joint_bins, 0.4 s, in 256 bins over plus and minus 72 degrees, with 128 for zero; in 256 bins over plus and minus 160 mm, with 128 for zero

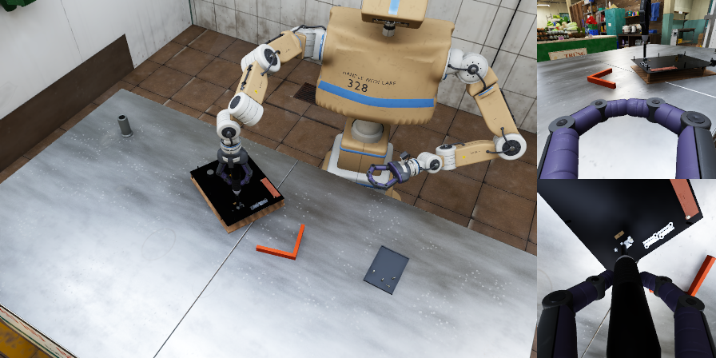R joints 113 17 -140 40 -75 47 11, 526 -373 182, 1 4 -100, -17 98 4, 22, tips 0 -19 145, 0 19 146. L joints 30 45 -93 117 32 0 122, 340 36 106, 57 -82 -3, -82 -57 0, 0, tips 0 6 130, 0 -4 130. Torso joints 446. Base. Camera 1410 -16 1270, -64 -18 -75, -27 96 0

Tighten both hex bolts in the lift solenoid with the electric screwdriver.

128 128 128 128 128 128 128 15 128 128 128 128 128 128 128 128 128 128 128 128 128 0 128 128 128 128 128 128 128 128 128 128
